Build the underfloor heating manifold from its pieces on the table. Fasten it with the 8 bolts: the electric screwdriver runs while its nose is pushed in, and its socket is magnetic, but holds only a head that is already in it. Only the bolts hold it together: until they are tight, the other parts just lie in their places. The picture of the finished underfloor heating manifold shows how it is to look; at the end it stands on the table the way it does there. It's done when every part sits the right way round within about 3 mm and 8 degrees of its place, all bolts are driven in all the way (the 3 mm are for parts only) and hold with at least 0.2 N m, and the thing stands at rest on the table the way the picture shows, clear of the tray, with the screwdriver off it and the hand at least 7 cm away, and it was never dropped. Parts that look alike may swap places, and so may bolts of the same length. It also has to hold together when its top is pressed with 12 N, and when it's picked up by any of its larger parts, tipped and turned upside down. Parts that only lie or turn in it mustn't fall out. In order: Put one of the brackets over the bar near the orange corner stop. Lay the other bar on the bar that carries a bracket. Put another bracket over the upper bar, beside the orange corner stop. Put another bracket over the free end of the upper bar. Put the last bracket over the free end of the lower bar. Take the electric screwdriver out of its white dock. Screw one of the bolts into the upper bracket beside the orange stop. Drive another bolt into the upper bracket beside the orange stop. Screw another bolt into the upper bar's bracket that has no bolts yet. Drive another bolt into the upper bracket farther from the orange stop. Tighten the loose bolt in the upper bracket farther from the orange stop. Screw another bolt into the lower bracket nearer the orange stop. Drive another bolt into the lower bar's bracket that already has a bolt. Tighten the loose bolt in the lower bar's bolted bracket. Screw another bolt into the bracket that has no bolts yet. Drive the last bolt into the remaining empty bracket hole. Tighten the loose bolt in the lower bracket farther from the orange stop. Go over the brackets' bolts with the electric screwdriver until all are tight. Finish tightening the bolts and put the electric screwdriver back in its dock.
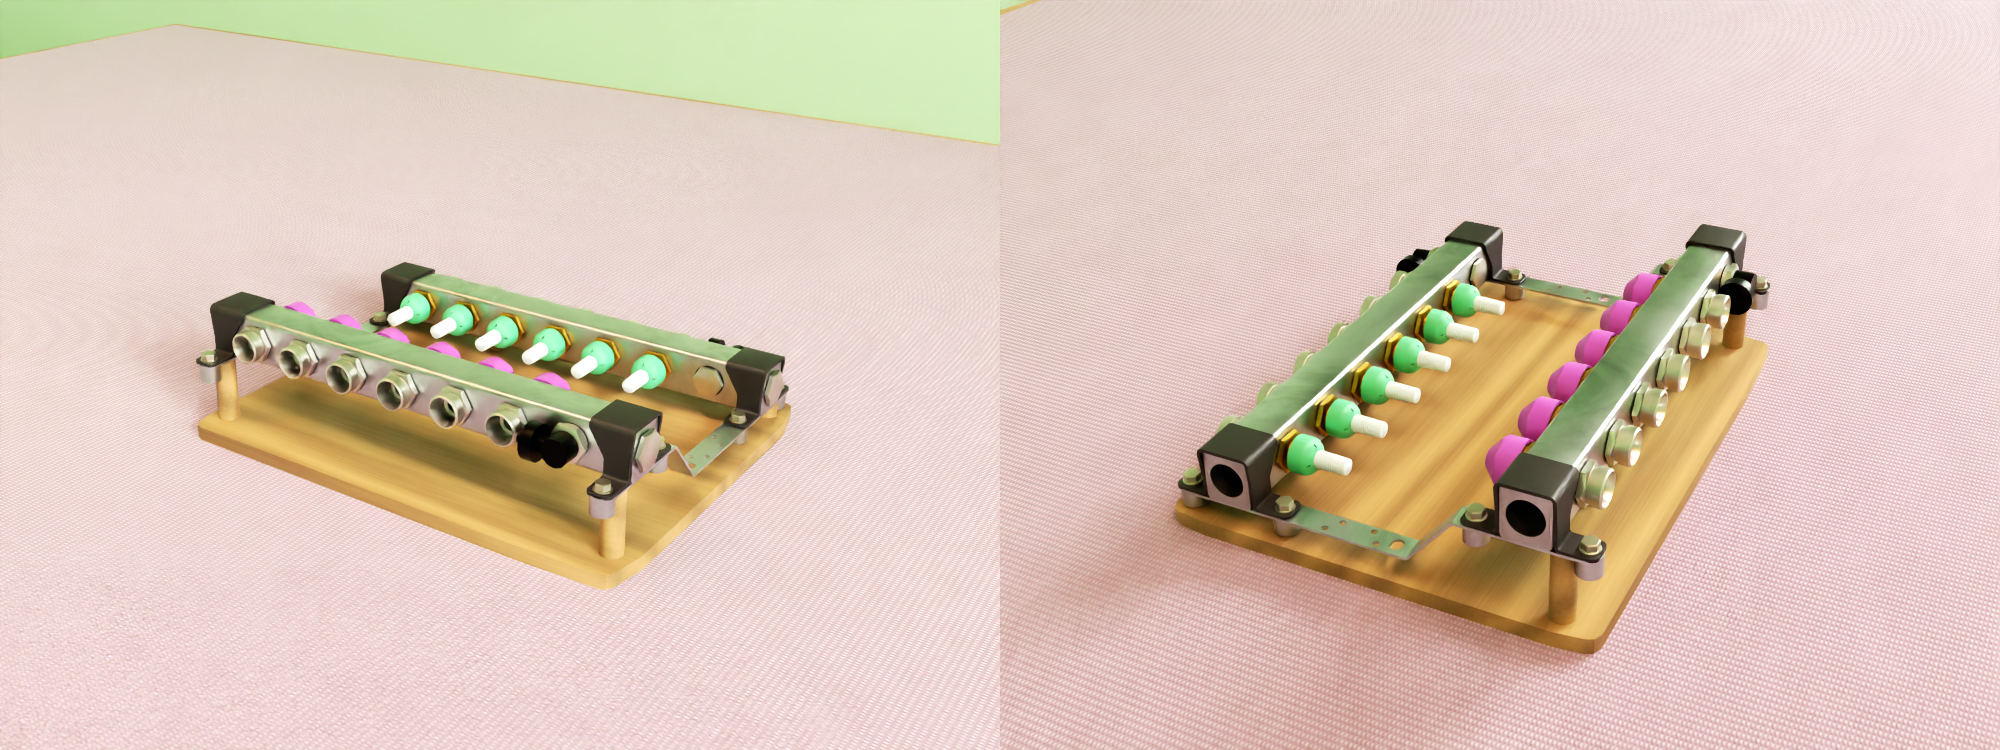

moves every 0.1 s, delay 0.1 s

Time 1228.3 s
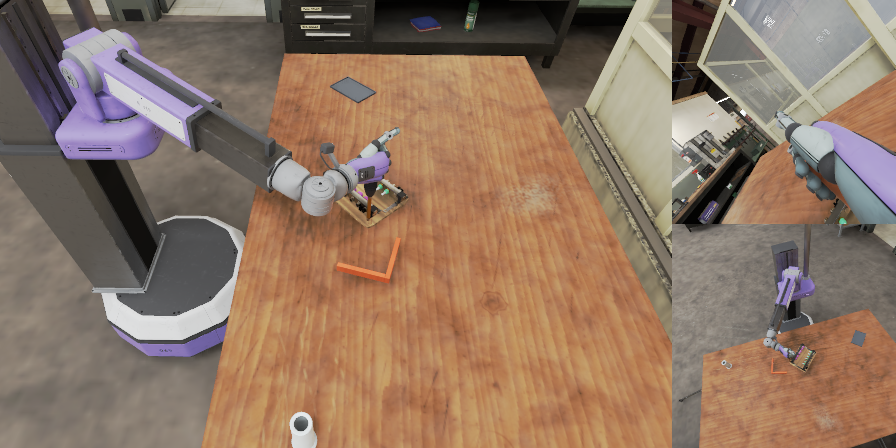C549 R523664461509510599600498491000t565595580i522531563m506527563r489529568l473537573e470660427

R499497500500498500500
R499497500500498500500
R498496500
R498495500500499500500
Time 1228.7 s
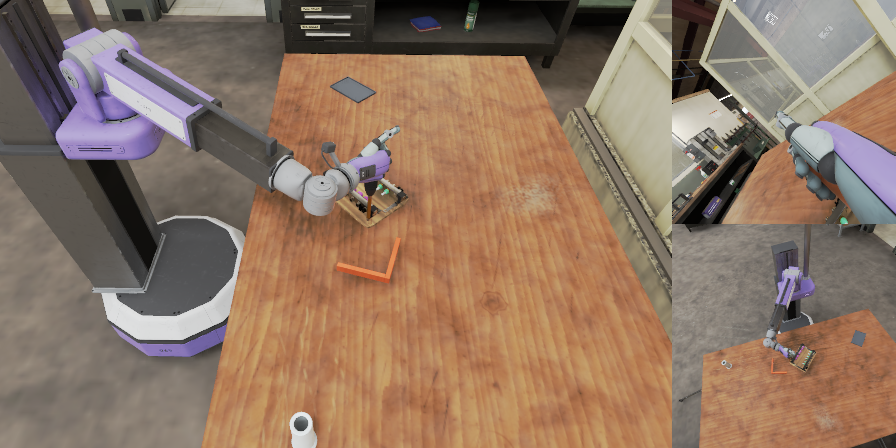C549 R522663462507510599600498493000t565595580i522531563m506527563r489529568l473537573e471659427

R499495500
R499496500
hold
hold
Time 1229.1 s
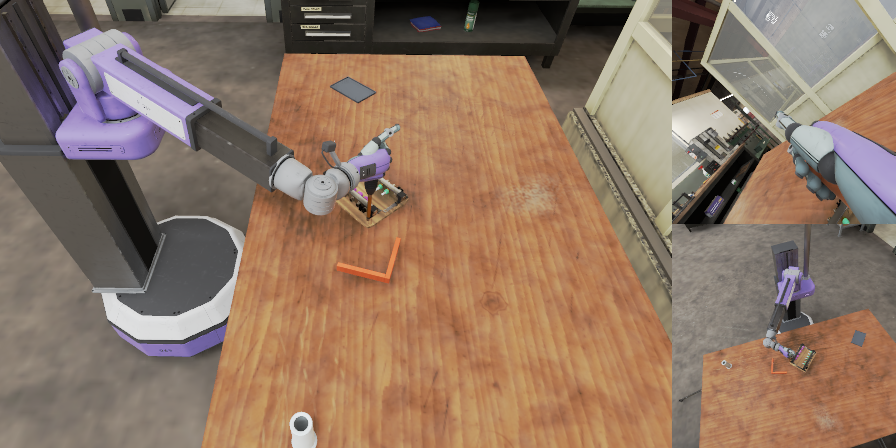C549 R522662461506509599600498494000t565595580i522531563m506527563r489529568l473537573e471658427

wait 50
R499495500
R500490500
R502482503
R506476506499499500500
